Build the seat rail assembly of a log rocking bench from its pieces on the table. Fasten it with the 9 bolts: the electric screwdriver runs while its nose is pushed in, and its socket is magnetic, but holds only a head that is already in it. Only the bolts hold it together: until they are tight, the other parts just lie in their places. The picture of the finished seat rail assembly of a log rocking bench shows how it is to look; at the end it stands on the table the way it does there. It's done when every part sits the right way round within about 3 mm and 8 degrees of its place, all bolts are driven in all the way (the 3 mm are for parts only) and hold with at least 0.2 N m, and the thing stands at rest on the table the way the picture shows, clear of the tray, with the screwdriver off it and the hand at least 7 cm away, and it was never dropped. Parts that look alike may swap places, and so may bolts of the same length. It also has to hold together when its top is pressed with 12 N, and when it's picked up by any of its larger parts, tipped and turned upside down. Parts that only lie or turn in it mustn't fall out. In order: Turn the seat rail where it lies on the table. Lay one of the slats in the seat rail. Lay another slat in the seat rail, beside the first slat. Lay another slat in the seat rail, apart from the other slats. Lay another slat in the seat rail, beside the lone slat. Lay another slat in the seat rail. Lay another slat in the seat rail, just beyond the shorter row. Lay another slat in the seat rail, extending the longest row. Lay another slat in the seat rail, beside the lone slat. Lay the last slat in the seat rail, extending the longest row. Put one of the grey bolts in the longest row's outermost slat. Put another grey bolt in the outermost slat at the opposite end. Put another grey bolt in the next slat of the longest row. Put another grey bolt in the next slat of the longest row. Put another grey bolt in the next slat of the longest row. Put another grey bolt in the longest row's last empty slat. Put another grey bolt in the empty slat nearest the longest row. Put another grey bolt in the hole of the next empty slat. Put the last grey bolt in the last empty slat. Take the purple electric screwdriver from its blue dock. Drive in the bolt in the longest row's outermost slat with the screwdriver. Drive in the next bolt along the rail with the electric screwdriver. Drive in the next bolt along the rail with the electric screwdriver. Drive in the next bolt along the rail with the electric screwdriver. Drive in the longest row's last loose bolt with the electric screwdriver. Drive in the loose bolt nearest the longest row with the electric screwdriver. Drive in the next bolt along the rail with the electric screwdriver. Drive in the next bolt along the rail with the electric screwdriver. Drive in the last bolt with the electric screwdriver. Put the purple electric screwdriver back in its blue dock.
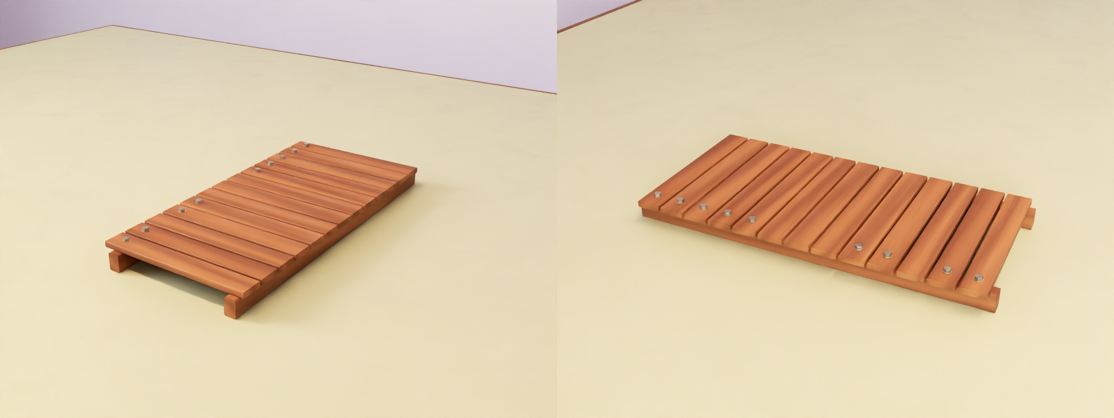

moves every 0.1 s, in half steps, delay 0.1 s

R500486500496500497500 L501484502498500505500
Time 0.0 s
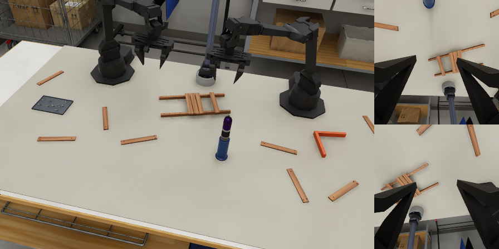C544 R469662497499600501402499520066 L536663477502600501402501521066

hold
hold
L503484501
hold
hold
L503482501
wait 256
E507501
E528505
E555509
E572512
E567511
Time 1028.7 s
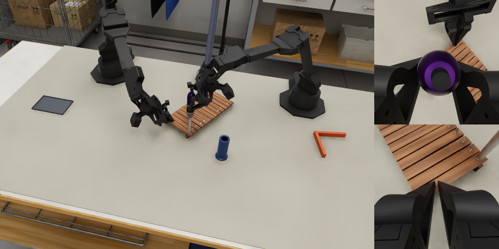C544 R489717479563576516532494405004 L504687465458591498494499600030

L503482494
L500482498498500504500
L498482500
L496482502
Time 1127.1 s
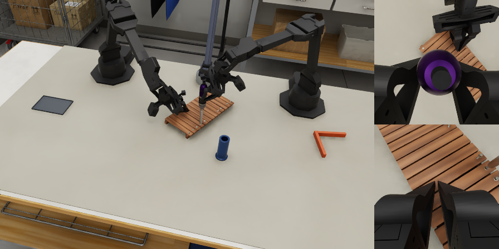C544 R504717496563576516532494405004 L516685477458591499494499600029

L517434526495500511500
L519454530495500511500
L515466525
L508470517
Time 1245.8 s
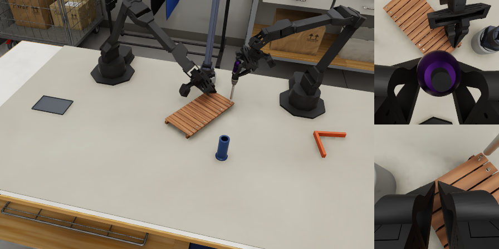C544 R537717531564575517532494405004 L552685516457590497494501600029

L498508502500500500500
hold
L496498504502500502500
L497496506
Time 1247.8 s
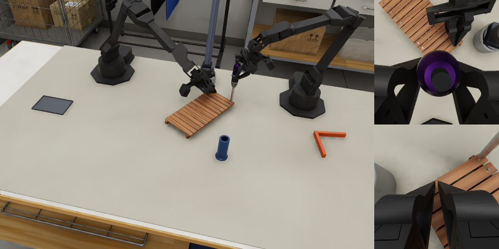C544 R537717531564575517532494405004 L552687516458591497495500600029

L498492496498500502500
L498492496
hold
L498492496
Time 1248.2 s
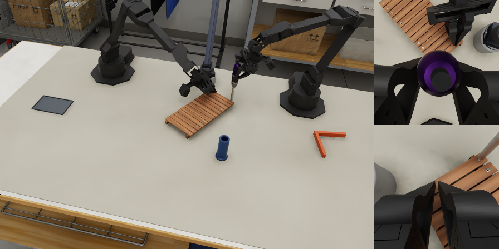C544 R537717531564575517532494405004 L552687516458591497494500600029

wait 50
R498504502500498502500 L498496496
R510468499497498494500 L496500498500500500500
R511450493495500492500 L496504500
R503444488497500492500 L496508500
R494444481 L498510500500500498500
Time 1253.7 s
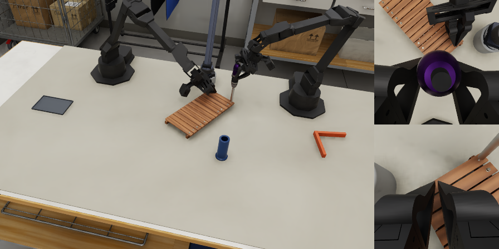C544 R537717531563576517532494405004 L552688515458591497494501600029

R489446471
R487466467497502494500 L500506498
R487492473498502498500
R492502483498502498500
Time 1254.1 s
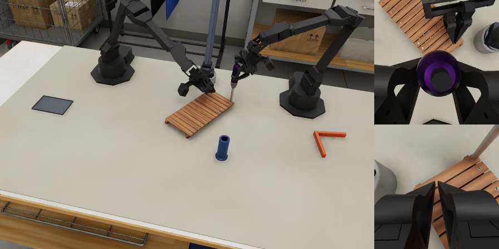C544 R535715527564575517532494405004 L552688515458591497494500600029

R495504492
R498508496500502500500
R496508496 L500504500
R494512497500502502500
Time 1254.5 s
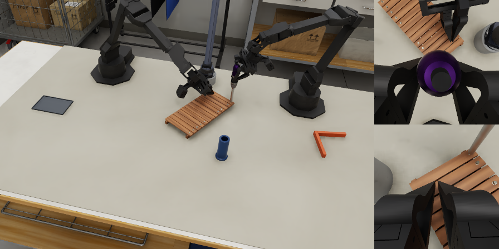C544 R534716527563576517532494406004 L552688515458591497494501600029

R492514497500500504500 L500504502500500498500
R492518497 L502504500
R490522497501500506500
R490524497 L502506500
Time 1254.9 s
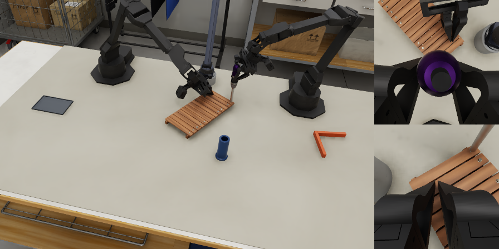C544 R533717527563576517532494405004 L552688515458591497494500600029

L502506502502500496500
hold
R488524497 L500504500500500498500
hold
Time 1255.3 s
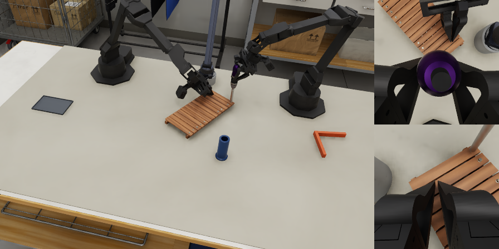C544 R533717527563576517532494405004 L552689515459591497494500600029

hold
hold
hold
L500504500
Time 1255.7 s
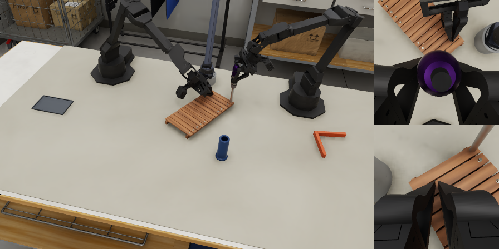C544 R533717527563576517532494405004 L552689515459591497494500600029

hold
hold
L500504502
hold
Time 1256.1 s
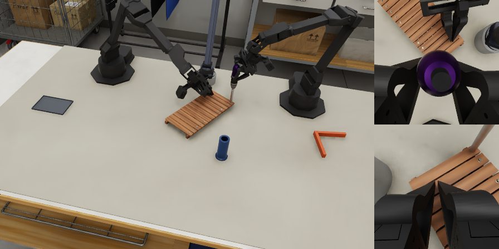C544 R533717527563576517532494405004 L552689515459591497494500600029

L502504502
hold
L502506500
hold
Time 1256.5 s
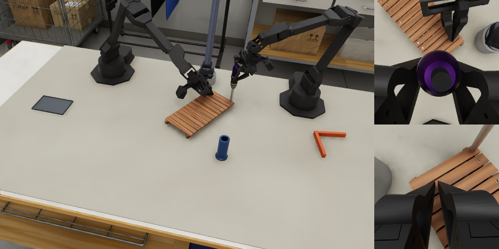C544 R533717527563576517532494405004 L551689515459591497494501600029

L500506500
L500508500
hold
L500508500500502498500
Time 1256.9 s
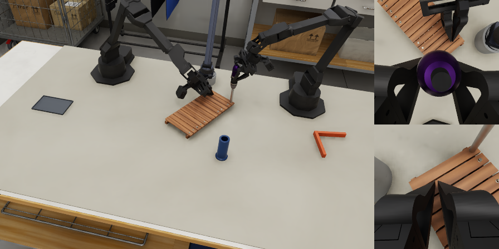C544 R533717527563576517532494405004 L551689515459591497494501600029

hold
hold
L502506502
L502506502502500498500
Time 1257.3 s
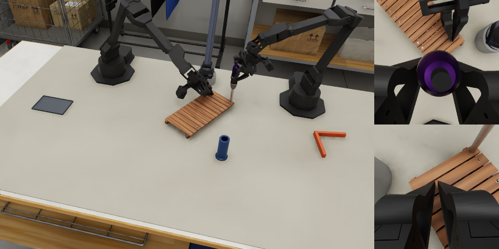C544 R533717527563576517532494405004 L551689515459591497494501600029

hold
L502506500
hold
hold
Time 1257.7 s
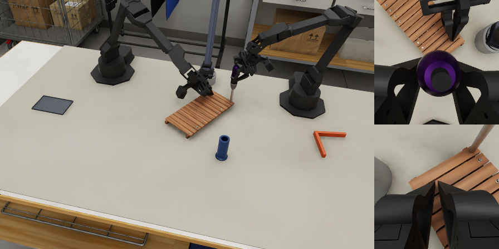C544 R533717527563576517532494405004 L551689515459591497492500600029

L502506502
hold
hold
hold
hold
hold
hold
hold
hold
hold
hold
hold
hold
hold
L502506502
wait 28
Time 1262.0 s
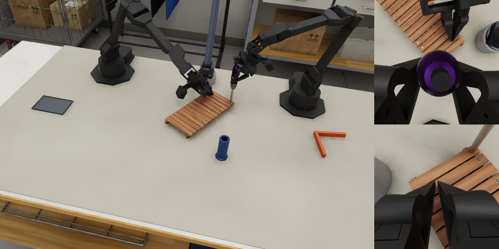C544 R533717527563576517532494405004 L551689515459591498494500600029

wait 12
L500498500
L498478498499500506500
L496464496499500510500
L496458496
L494456497
L494446497
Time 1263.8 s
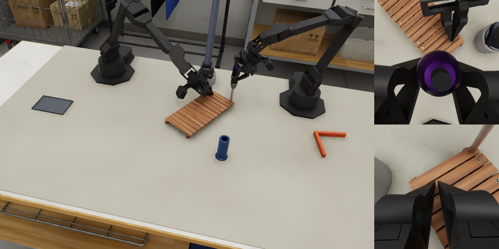C544 R533717527563576517532494405004 L552689515459591498494500600029

L492442497
L490442497
L492444497
L492450497
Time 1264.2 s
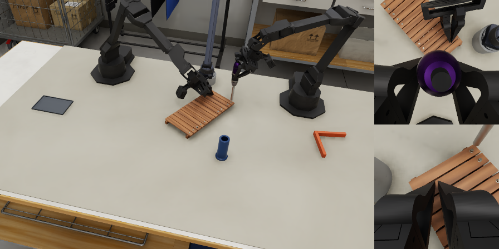C544 R533717527563576517532494405004 L552684515459591498494500600029

L492456497
L492462497
hold
hold
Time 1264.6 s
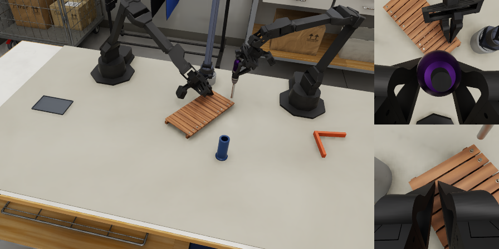C544 R533717527563576517532494405004 L552682515459591498494500600029

hold
hold
hold
hold
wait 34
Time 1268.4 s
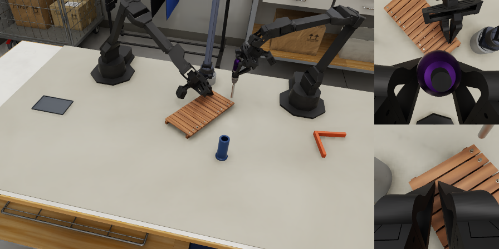C544 R533717527563576517532494405004 L552681515459591498494500600029

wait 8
L494470497
L495464494499498508500
L495458486499494508500
L489450471499490508500
L483440452499484508500
L481428430497476506500
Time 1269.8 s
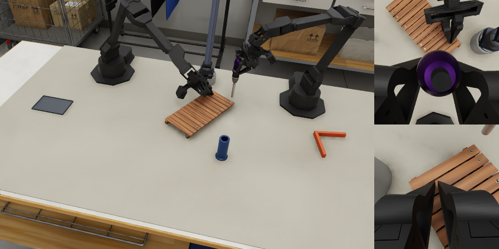C544 R533717527563576517532494405004 L551679513459591497491500600029

L479422410497470506500
L477422394499466506500
L478424382499464506500
L477430378497462506500
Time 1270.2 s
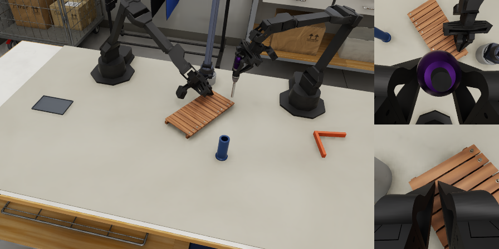C544 R533717527563576517532494405004 L549670499459591490476500597029

L475438378497460506500
L469442381497460506500
L469448381496460504500
L469452379496460504500
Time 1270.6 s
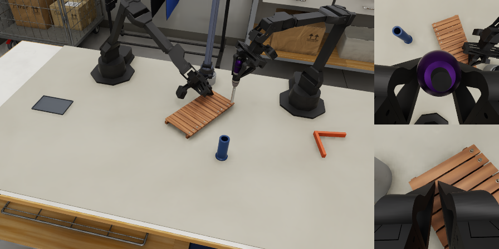C544 R533717527563576517532494405004 L545663480462590481454500589029

L473460374496460504500
L475468372495460507500
L477476372495460507500
L475484376495460507500
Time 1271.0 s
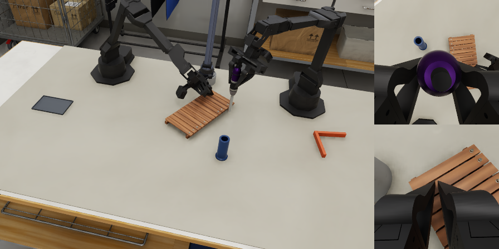C544 R533717527563576517532494405004 L541660461467590472435500576029

L474492386494462505500
L480496402494468505500
L486498421494474505500
L490492443495482507500
